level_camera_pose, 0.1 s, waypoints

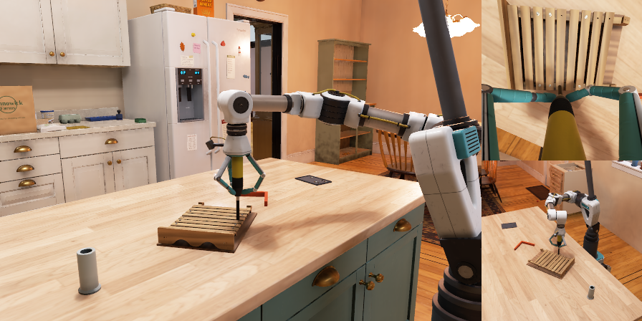R -13 344 1082, 0 100 4, 66 -3 75, 20, tips 0 -17 166, 13 7 166, -16 8 166. Base. Camera 446, 0 20 98, 100 1 0
R497586521500600504566497575020t500500500i500500500m500500500 B500500500

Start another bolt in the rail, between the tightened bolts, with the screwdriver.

R497586521501600504566496575005t500522484i482490487m527481475
